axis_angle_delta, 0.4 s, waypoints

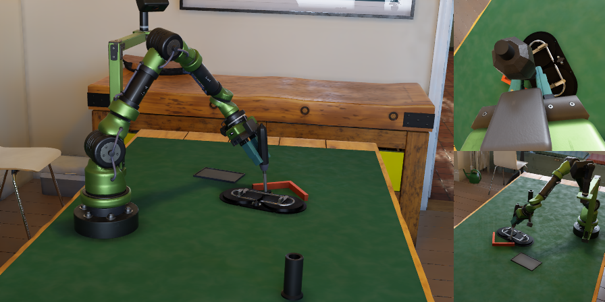R 388 292 887, 60 -19 -78, -53 -82 -21, 28. Camera 495 -1532 1449, -11 95 -29, 99 12 3

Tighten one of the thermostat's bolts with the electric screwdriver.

position: 0.4 1.2 -0.1; rotation: -0.91 0.41 0.04 5.2; gripper: 0.0
